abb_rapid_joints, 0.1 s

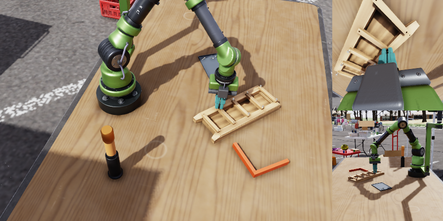R joints -44 35 -50 115 22 55 41, 377 23 49, 0 1 -100, -99 -12 0, 6. Camera 374 -795 888, -16 65 -74, 97 24 1
MoveAbsJ [-43.6,34.7,-49.7,114.8,22.1,55.4,40.9], vmax, fine, tool0;
g_MoveTo 6.1;

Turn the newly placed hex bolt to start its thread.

MoveAbsJ [-49.2,39.0,-57.2,115.0,27.8,58.7,61.5], vmax, fine, tool0;
g_MoveTo 5.0;
